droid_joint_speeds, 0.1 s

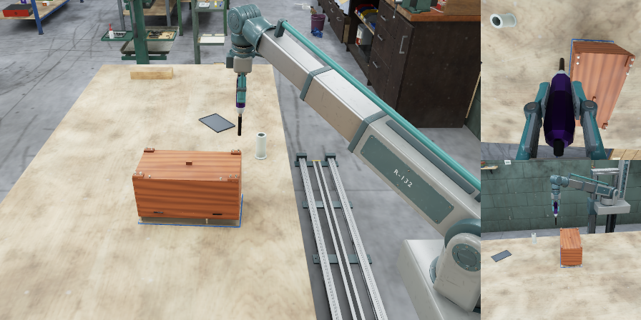R joints 52 109 160 160 0 -106 -52, 512 -591 357, 4 -6 -100, -1 100 -6, 28. Torso joints 605. Base. Camera 537 599 899, -2 -84 -55, -100 2 0

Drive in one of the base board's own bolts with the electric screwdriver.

[-0.27, 0.02, -0.042, -0.042, 0.00, -0.07, 0.24, 1.00, 0.000, 0.000, 0.000, 0.00]
